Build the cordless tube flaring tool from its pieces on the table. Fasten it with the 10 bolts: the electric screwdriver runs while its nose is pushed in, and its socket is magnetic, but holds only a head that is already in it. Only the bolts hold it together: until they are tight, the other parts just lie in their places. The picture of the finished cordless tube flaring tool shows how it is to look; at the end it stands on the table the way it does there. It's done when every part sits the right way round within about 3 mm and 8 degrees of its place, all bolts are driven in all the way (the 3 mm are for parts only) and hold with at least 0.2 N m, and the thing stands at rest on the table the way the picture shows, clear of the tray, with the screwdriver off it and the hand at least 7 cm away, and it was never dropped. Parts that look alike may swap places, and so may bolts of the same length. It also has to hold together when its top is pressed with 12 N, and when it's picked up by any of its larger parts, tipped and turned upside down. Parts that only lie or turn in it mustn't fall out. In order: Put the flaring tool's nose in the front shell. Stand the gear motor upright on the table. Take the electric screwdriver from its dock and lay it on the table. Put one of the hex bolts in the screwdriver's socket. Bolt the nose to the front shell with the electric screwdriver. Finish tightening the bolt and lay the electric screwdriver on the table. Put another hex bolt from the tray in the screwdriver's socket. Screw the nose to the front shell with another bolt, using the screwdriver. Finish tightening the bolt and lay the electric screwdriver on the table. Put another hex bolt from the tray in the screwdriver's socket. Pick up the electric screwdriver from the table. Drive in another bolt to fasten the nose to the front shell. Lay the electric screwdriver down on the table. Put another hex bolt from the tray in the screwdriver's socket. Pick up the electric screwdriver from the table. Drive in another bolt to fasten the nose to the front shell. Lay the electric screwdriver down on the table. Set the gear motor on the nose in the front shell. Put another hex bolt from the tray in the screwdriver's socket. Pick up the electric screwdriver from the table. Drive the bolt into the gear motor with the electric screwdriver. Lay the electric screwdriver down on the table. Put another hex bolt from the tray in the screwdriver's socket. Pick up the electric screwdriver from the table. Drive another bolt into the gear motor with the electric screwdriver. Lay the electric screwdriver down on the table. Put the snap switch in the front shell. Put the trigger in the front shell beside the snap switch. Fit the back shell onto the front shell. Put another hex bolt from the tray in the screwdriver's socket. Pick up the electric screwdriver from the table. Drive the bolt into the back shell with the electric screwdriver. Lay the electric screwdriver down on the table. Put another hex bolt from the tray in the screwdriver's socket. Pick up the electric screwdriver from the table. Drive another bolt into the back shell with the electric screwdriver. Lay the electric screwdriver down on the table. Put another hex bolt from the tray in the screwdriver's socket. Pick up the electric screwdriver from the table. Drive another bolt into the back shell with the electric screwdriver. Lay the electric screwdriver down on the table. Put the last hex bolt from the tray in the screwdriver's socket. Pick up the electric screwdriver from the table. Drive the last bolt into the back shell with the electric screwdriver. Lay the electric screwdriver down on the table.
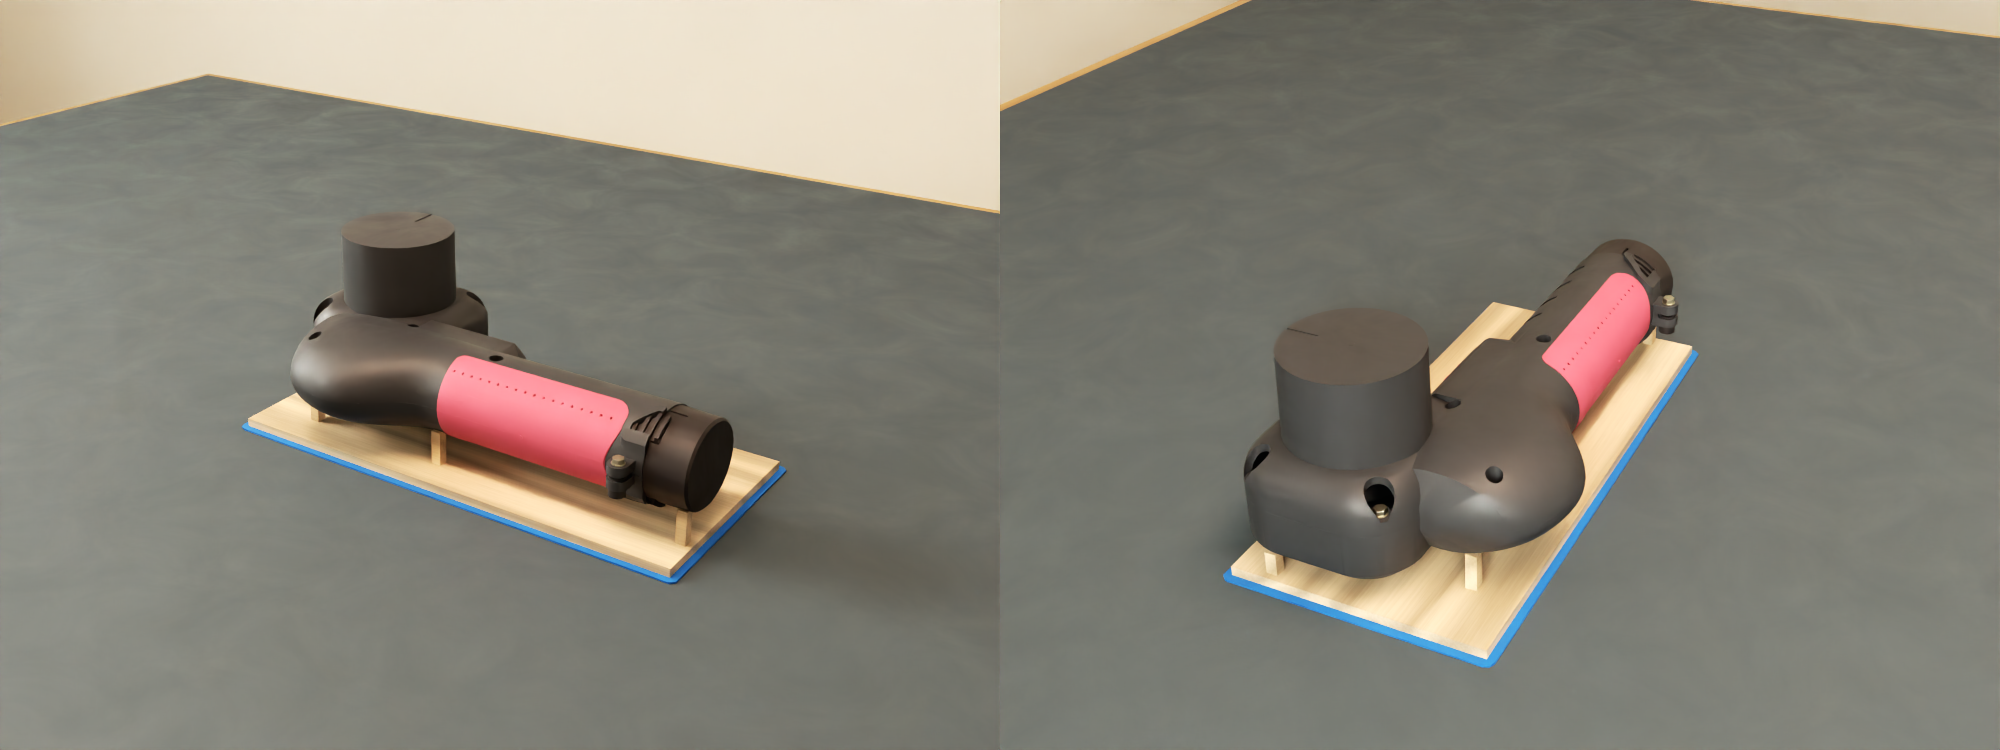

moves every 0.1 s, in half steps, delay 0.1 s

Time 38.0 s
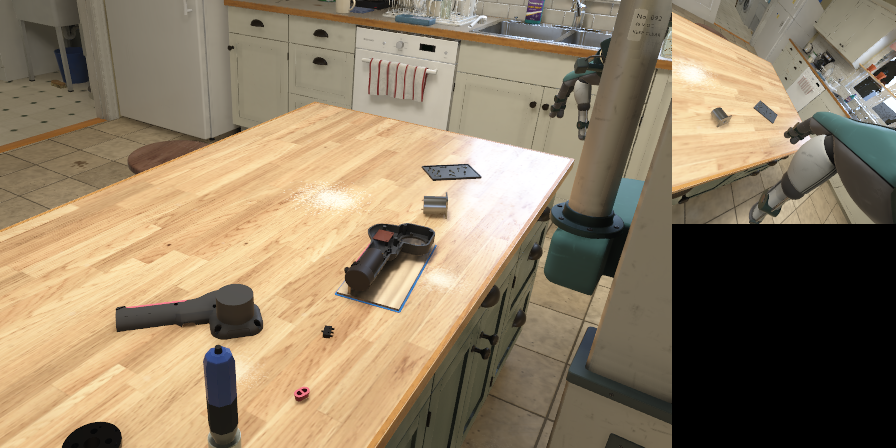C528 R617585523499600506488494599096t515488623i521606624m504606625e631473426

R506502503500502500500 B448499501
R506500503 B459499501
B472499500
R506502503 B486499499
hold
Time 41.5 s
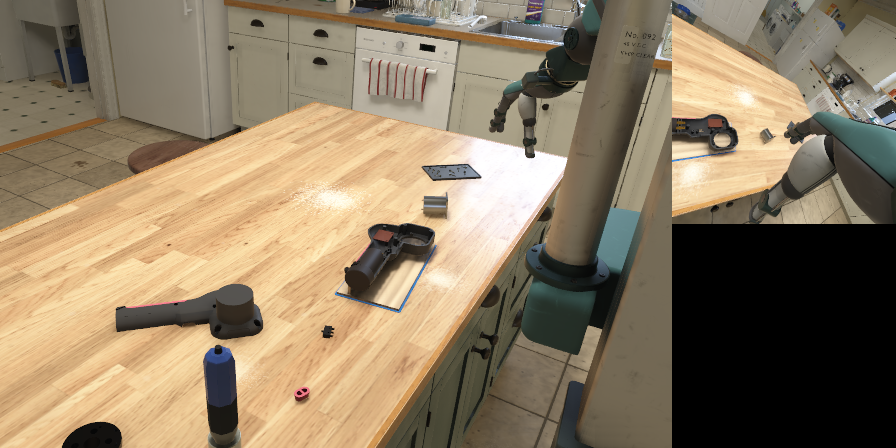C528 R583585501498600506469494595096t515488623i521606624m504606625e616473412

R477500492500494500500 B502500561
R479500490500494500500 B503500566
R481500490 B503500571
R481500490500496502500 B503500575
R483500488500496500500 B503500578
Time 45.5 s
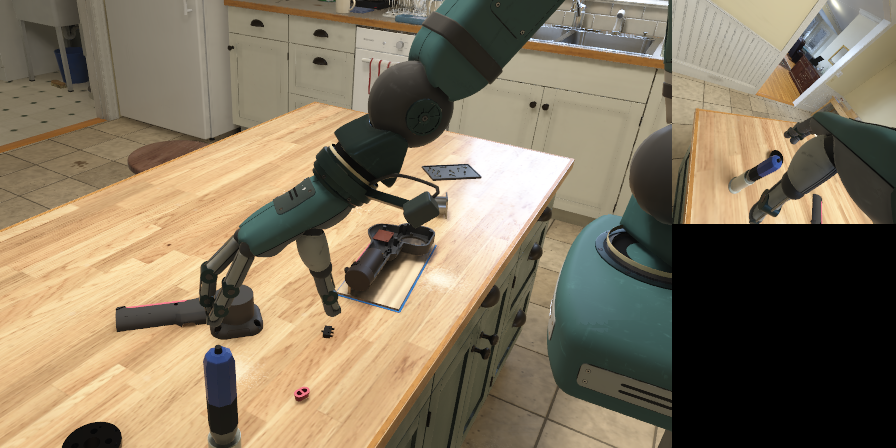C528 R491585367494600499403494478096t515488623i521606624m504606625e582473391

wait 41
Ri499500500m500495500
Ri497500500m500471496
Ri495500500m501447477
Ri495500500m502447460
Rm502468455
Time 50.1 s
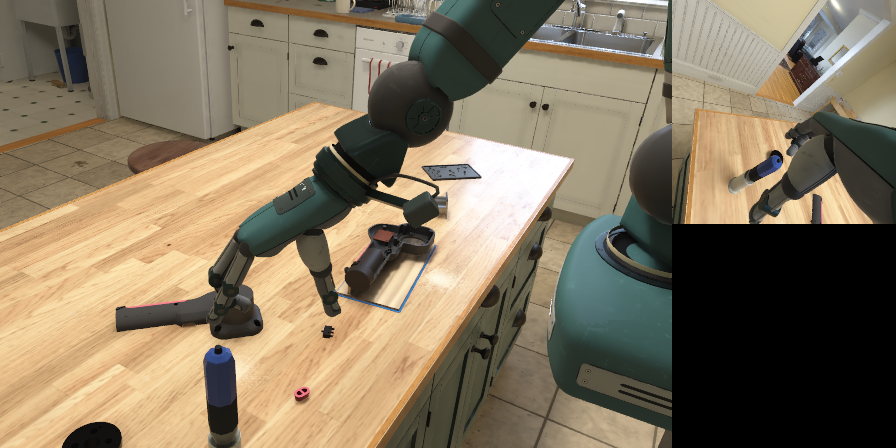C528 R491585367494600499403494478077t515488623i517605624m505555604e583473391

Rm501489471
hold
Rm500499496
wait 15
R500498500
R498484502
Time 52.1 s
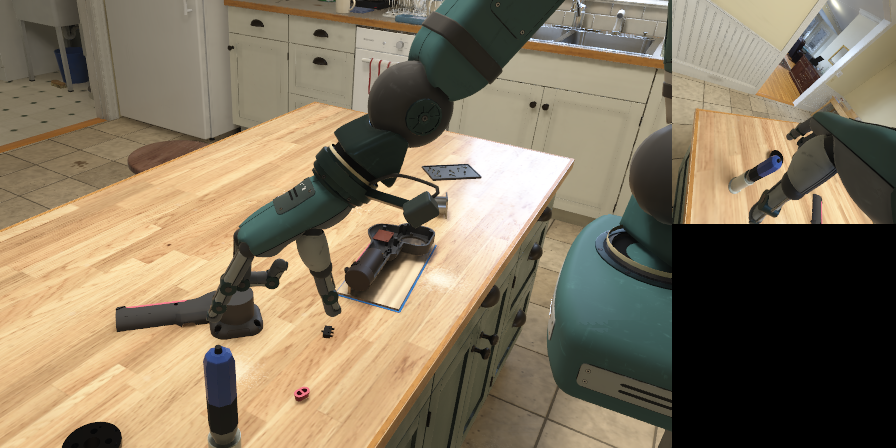C528 R491585367494600499403494478072t515488623i515605624m506543574e583473391

R492464503t500503501i500494501
R465460507500502500500t500512502i500483502
R435468510500506498500t500511501i500484501
R409484512500506496500t500513500i500487500
R398492513502506498500t500509500i500489500
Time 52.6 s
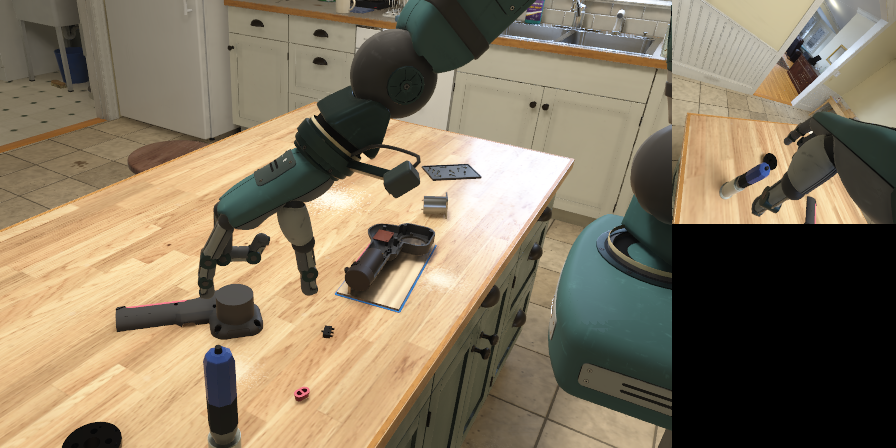C528 R481578368495600499402495481052t515499625i515589625m506543574e578474391

R400498517502506500500t500511500i500487500
R402498519502506500500t500513500i500487500
R402502523502506498500i500490500
R401504525502506498500t500510500i500495500
R405504530502506500500t500509500i500497500
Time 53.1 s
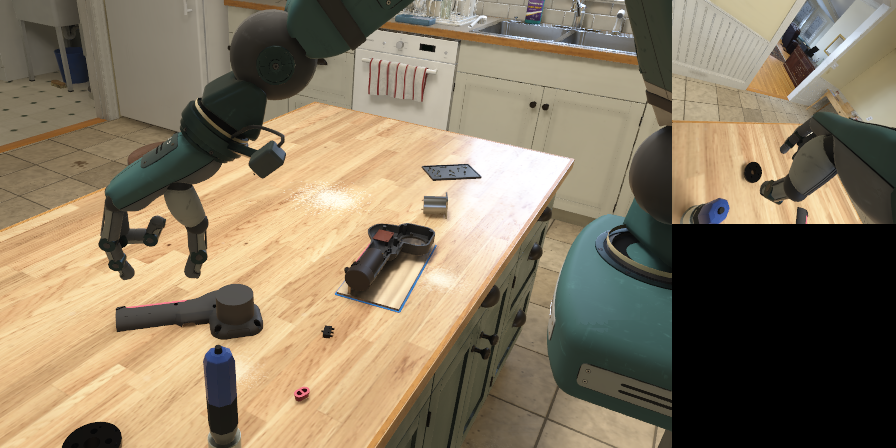C528 R458577372497600501401498485029t515514625i515573625m506543574e562480389

R407500534502506500500t500504499i500493499
R406502538502506500500t501515497i502482496m500500497
R406508538500506500500t502525493i504473491
R411528532500506500500t499500501i499506501m500500501
R421548529
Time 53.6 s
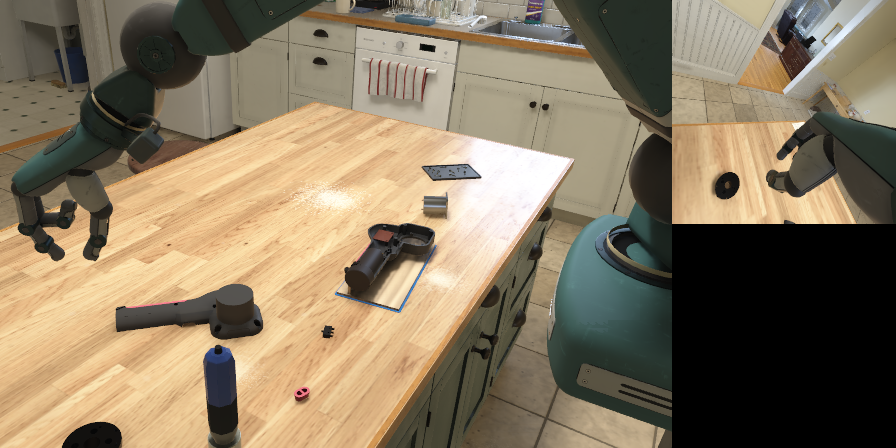C528 R434579380500600502400500490002t516532622i518555622m506543572e544492391

R446570521502502502500
R475584512500502502500t500494501
R493594505
R498598502
R498602500
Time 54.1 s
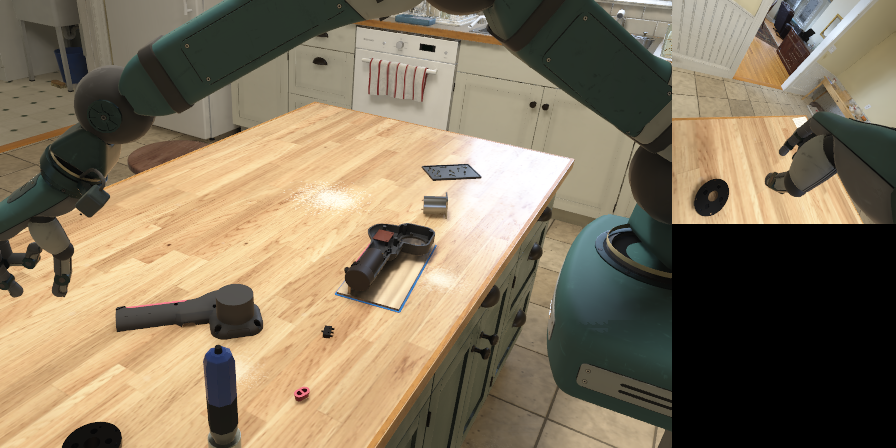C528 R422599385500600503400500493018t515523625i515570625m506543574e529509392

R500604500
R504600500
R508592499
R508594499
R506600501
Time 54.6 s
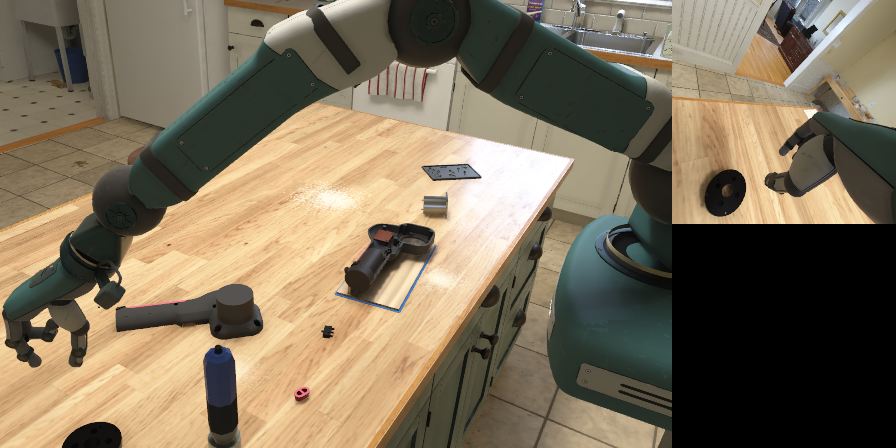C528 R423625384500600503400500493018t515523625i515570625m506543574e522522392

R502590502
R500574502
R500554500
R500538498
R500520498
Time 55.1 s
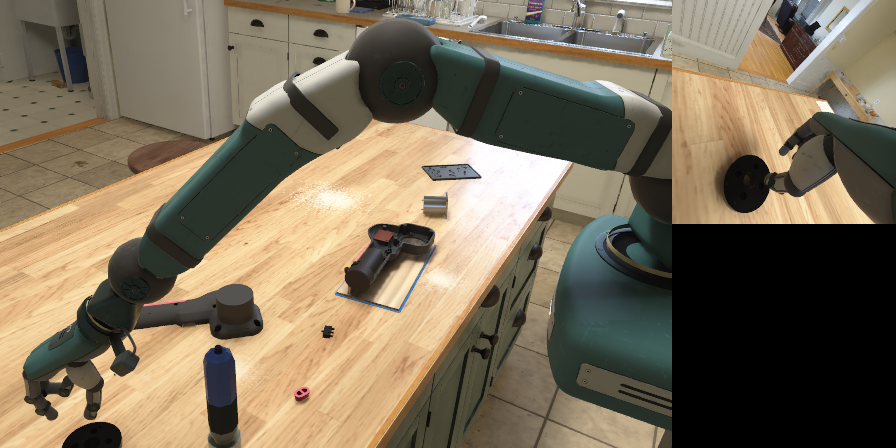C528 R423644385500600503400500493018t515523625i515570625m506543574e518534391

hold
hold
hold
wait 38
R501508494502496502500
R503518488504492502500
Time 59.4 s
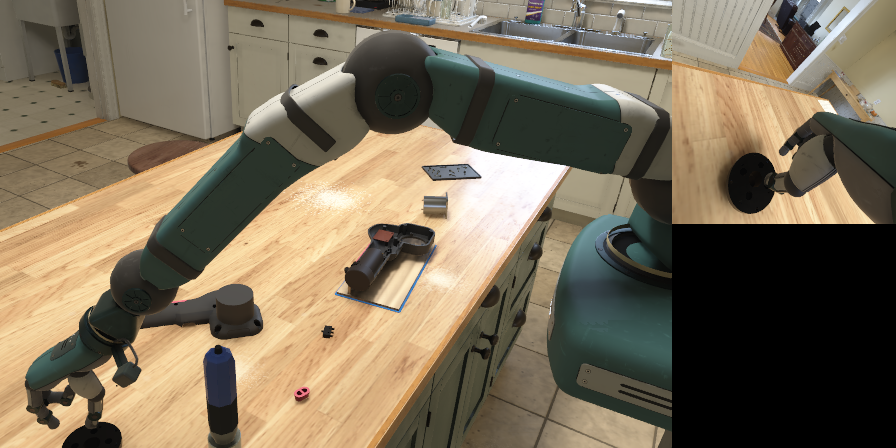C528 R423646384499600503400499493018t515523625i515570625m506543574e517535391

R503528484504492502500
R503532486504492502500
R501528492
R500522496
R500514498
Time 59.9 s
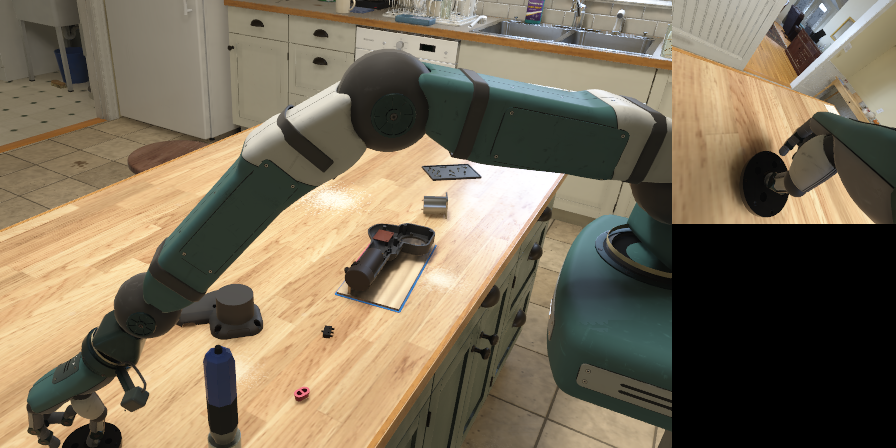C528 R423653382497600506401498487017t515524624i515570625m506543574e516540390

R502512500
R502508500
hold
Rt502497500
Rt502498500i500496500
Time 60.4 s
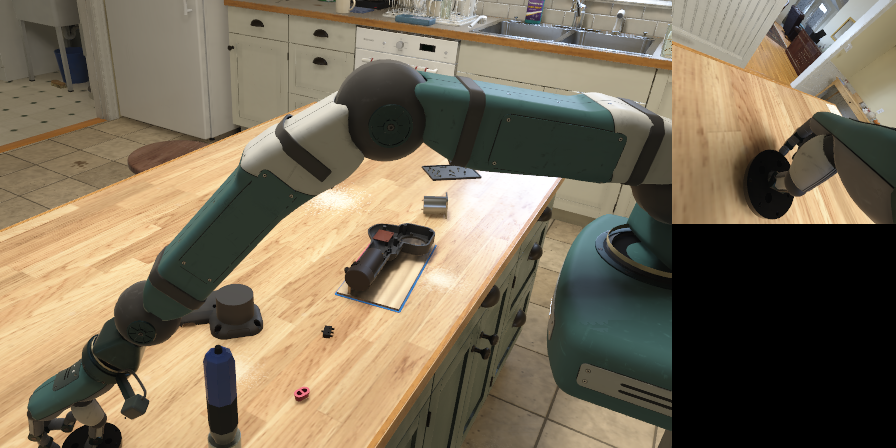C528 R423654381497600506401498487016t514526624i515570625m506543574e516541390

Rt501499500i500495500
Rt501498501i500495500
Ri500495500
Rt501502500i500496499
Rt502512497i502488496m500500498
Rt503521494i503479493m500500497
Rt503523492i504476491m500500497
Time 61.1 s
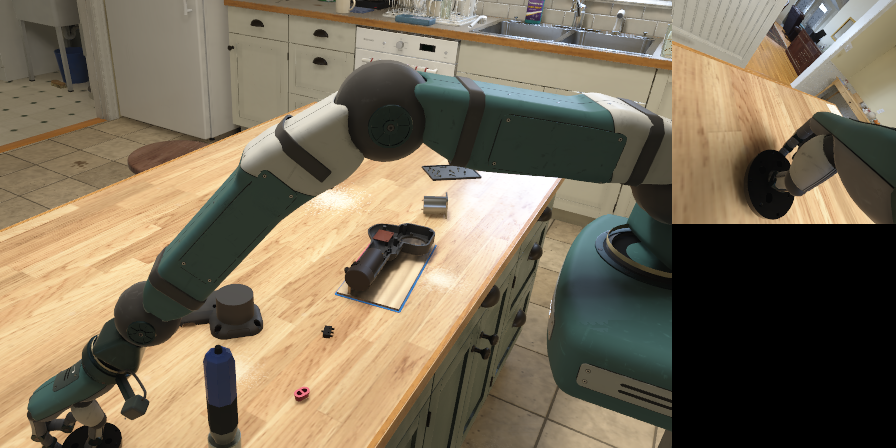C528 R423655381497600506401498487011t514528624i515565625m506543573e516541390

Rt503523493i504476491m500500497
Rm500500497
Ri504475491m500500497
Rm500500497
Rm500500497
Rm500500497
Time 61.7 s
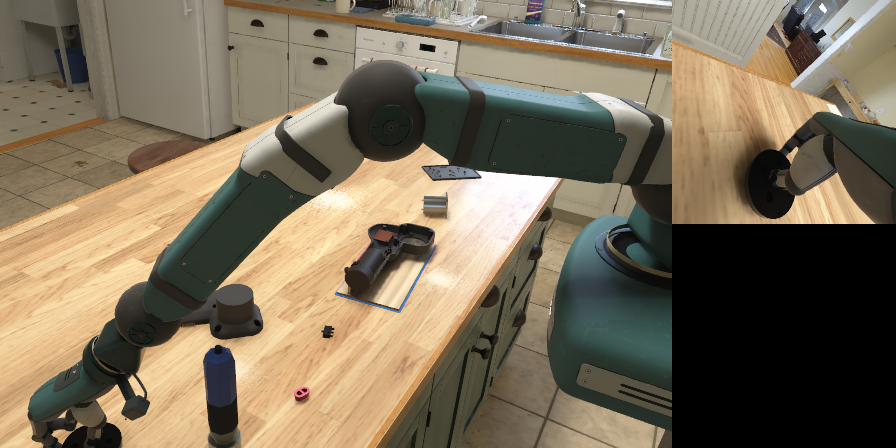C528 R423655381497600506401498487010t514529624i515565625m506543568e516541390

Rm500500497
Rm500500497
Rm500501498
hold
Rm500501499
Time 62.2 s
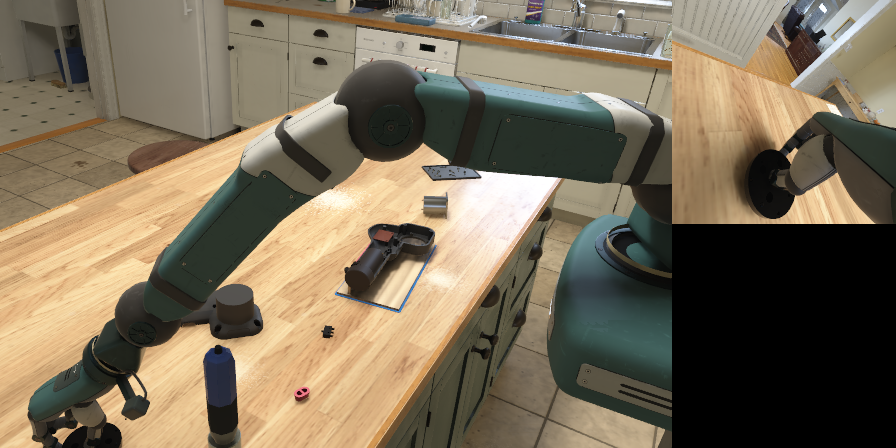C528 R423655381497600506401498487011t514529624i515565625m507544563e516541390

R502494500
R502484502
R502474502t503522492
R500470502t502523492i504476491
R500472500t502524491i504477491
hold
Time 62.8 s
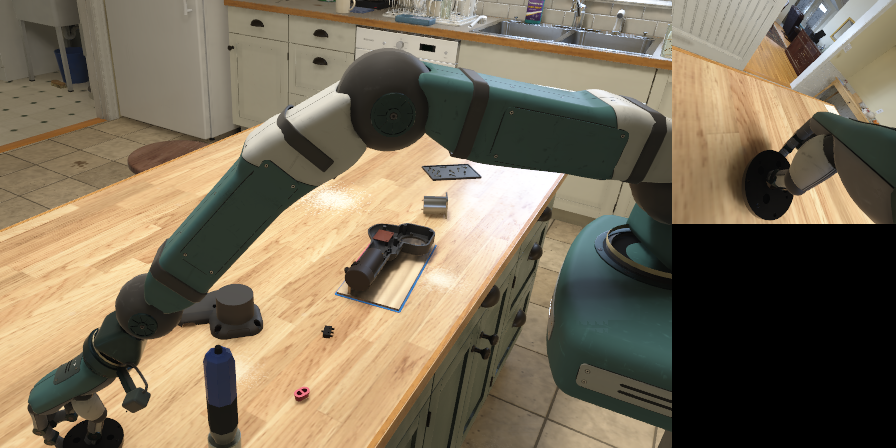C528 R424651382497600506401498487011t515527624i515563625m507545563e517538390

hold
hold
hold
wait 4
Rt501524492
hold
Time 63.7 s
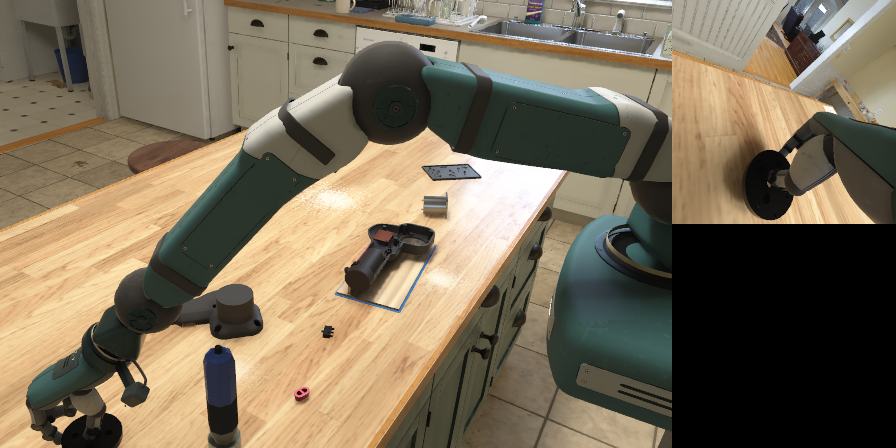C528 R424650382497600506401498487011t515528624i515564625m507545563e517537390

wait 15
Rt502525491
hold
hold
hold
hold
hold
hold
hold
hold
hold
R507482495
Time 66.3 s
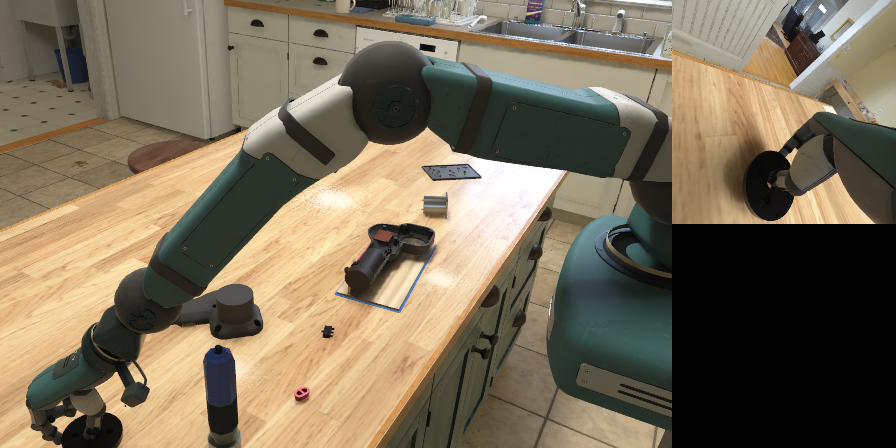C528 R424650382497600506401498487011t514527624i515563625m507545563e517537390

R515462485500498498500
R526436476500496500500
R535418471500494500500
R537406467500494498500
R537402463500492498500
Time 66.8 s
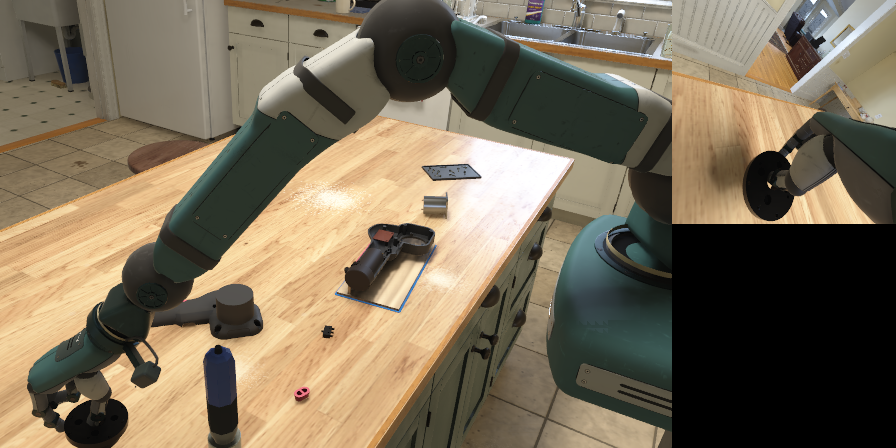C528 R429637376496600505401497484011t514527624i515563625m507545563e521525388

R537406465500492498500
R539408467500492498500
R541406468500494498500
R539400465500494498500
R541400464500492498500
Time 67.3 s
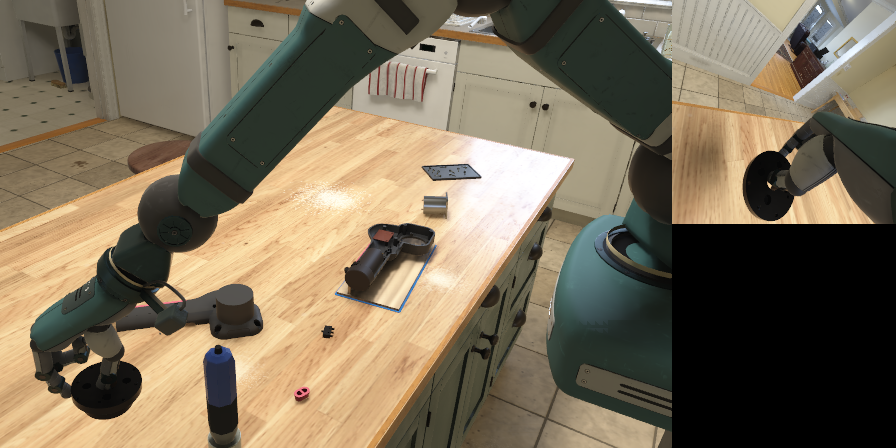C528 R440611367496600505403497477011t514527624i515563625m507545563e535501385

R542404462500492498500
R542406462500492498500
R542404462500492498500i504478491
R539416467500494498500
R535436471500494498500
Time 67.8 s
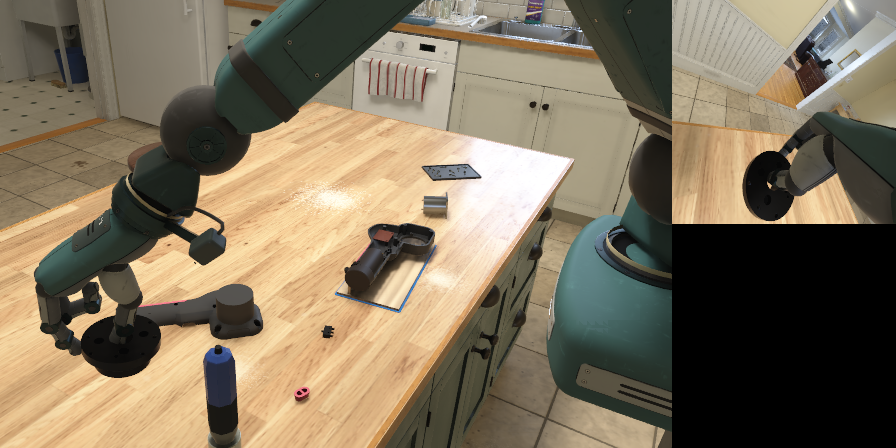C528 R450587358495600505405497470011t514527624i515563625m507545563e551487383

R528466476i504478492
R522492478500496498500
R515504485
hold
R502496498t503525491
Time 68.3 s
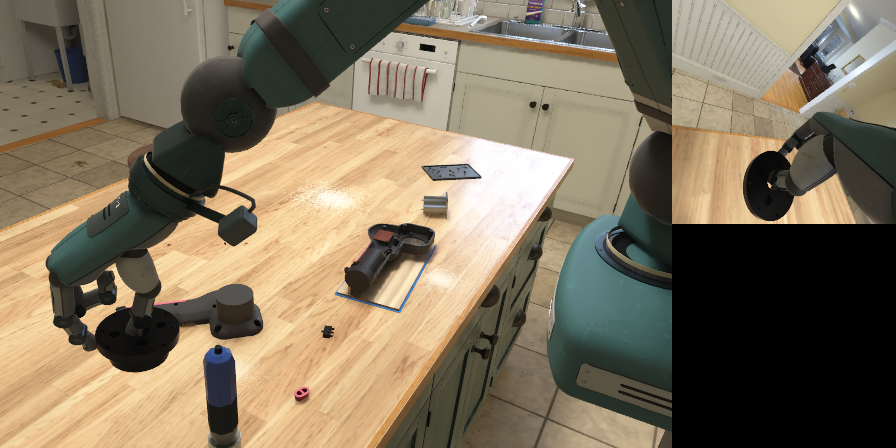C528 R455584353496600505405498468011t513528624i516563625m507545563e555485383

R502496500
hold
hold
B500500499
R500496504 B500500495
R499496512500502500500t504525491 B499500489
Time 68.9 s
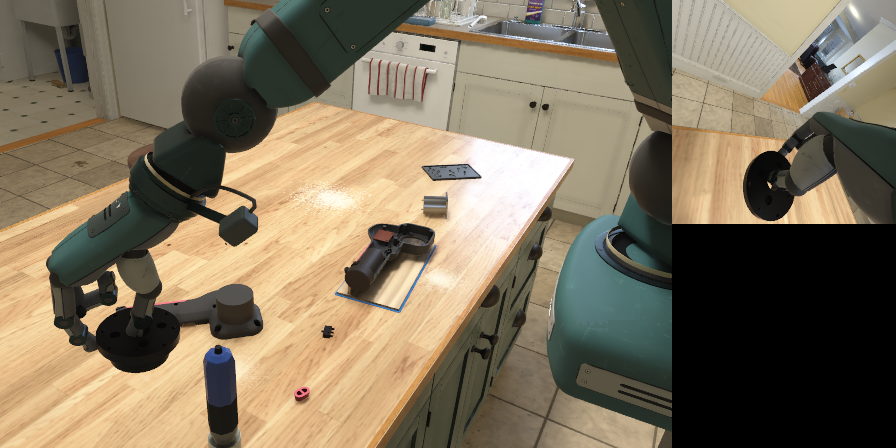C528 R455584353496600505405498468011t513528624i516564625m507545563e555485383

R496496526500504500500 B499500481
R495496534500506500500 B498500474
R495496538500506498500 B498500467
R497498538500506498500 B498500461
R499496536500506500500 B498500455
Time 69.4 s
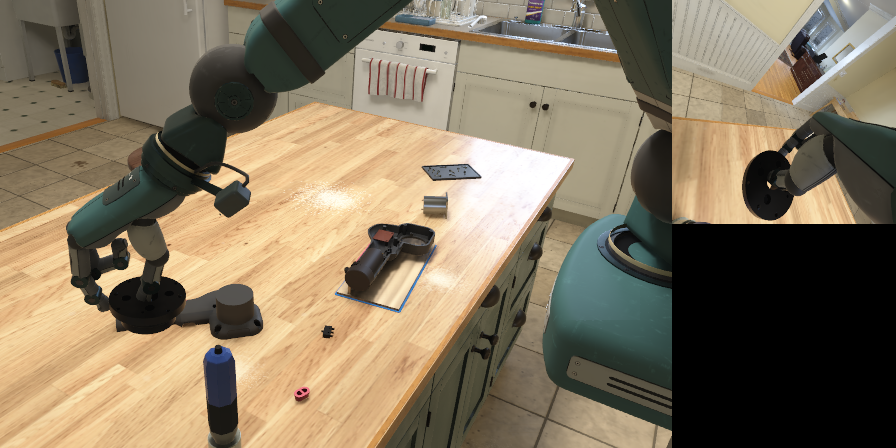C528 R453584371497600505402498478011t514528624i516564625m507545563e555485388

R499496536500506500500 B497500450
R501496536500506500500 B496500443
R503496534500506498500 B496500438
R505496533500506498500 B496500433
R505496531 B496500429
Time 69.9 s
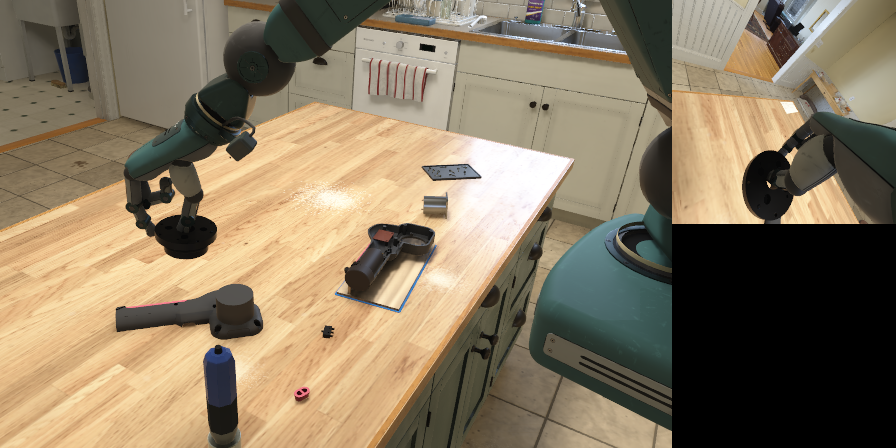C528 R455584409498600506400498503011t514528624i516564625m507545563e559484401

R508496527502504500500 B495500424
R508496525502504500500i503478492 B495500421
R510496523500504500500 B495500418
R508496519500504500500 B495500416
R509496515500504500500 B494500413
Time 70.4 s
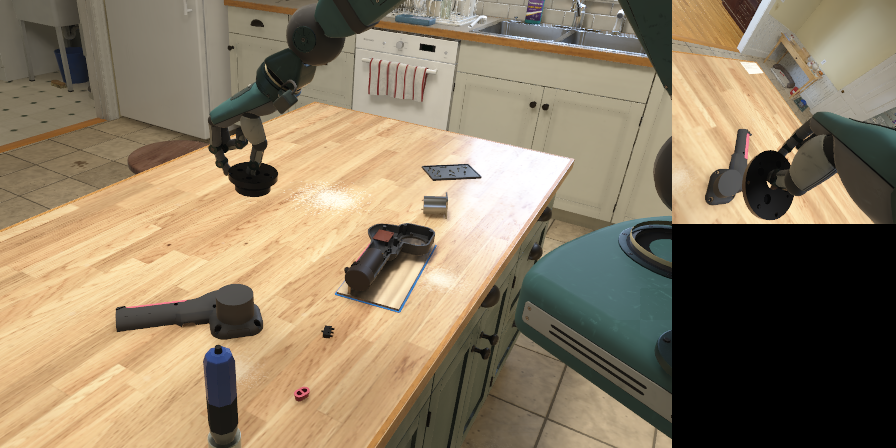C528 R474584460500600507407498536011t514528624i516564625m507545563e570484418

R509496513 B494500412
R509496511500502498500 B494500410
R507496509 B495500410
B495500410
B495500411
